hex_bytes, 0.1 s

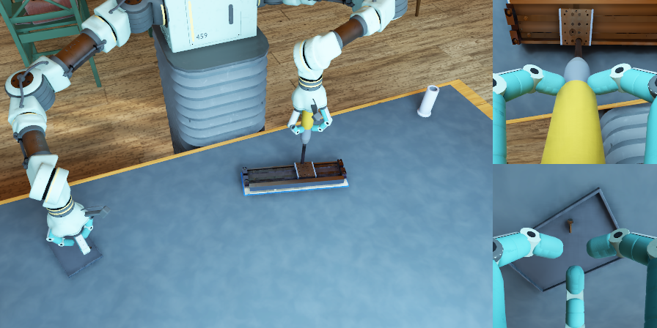R -431 945 597, 0 100 -1, -36 0 -93, 25, tips 0 -21 132, 18 10 133, -18 11 132. L 170 808 887, 5 100 -2, -81 3 -59, 24, tips 0 21 132, 16 -9 132, -18 -10 131. Base. Camera 986, 0 73 68, 100 0 0

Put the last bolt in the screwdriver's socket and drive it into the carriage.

800800800800800800D278008008008008008008008008008067FB808800800800EE9800800800800800800800800800800800800
